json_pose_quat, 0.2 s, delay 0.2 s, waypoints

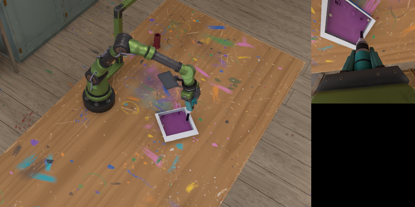R 459 152 165, 24 1 -97, -4 100 1, 39. Camera 841 -889 1657, -29 51 -81, 83 56 6
{"arm": {"position": [0.459, 0.152, 0.165], "rotation": [0.121, -0.019, 0.992, 0.005], "gripper": 0.039}}

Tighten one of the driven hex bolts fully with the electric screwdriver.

{"arm": {"position": [0.459, 0.151, 0.162], "rotation": [0.125, -0.013, 0.992, 0.006], "gripper": 0.029}}
